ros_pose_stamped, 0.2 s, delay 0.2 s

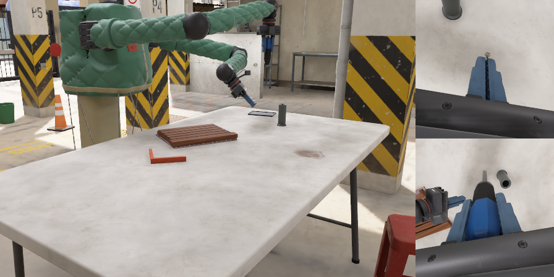R 802 232 382, 0 0 -100, 76 64 0, 31. L 780 81 124, 65 17 -74, 29 -96 3, 2. Base. Camera 1387 -1719 470, -41 87 -27, 90 43 0
right_pose: {position: {x: 0.8020, y: 0.2325, z: 0.3818}, orientation: {x: -0.422, y: -0.907, z: 0.001, w: 0.000}}
right_gripper: {position: 0.0311}
left_pose: {position: {x: 0.7802, y: 0.0813, z: 0.1242}, orientation: {x: -0.922, y: -0.142, z: -0.359, w: 0.040}}
left_gripper: {position: 0.0018}
base: {forward: 0.0000, left: 0.0000, turn_left: 0.000}

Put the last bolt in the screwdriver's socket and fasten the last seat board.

right_pose: {position: {x: 0.8018, y: 0.2328, z: 0.3829}, orientation: {x: -0.421, y: -0.907, z: 0.001, w: 0.001}}
right_gripper: {position: 0.0000}
left_pose: {position: {x: 0.7873, y: 0.1633, z: 0.1480}, orientation: {x: -0.836, y: -0.117, z: -0.533, w: 0.066}}
left_gripper: {position: 0.0000}
base: {forward: 0.0000, left: 0.0001, turn_left: 0.000}
